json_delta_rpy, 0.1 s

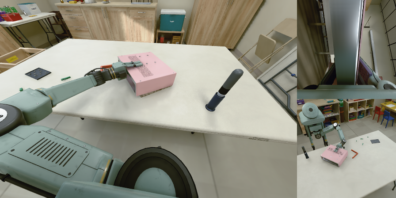R 765 140 111, 62 -79 3, -2 2 100, 4. Base. Camera 235 11 423, 65 9 -75, 13 -99 0

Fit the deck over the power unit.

{"arm": {"position": {"x": -0.1, "y": -0.1, "z": -2.4}, "grip": 0.00}}
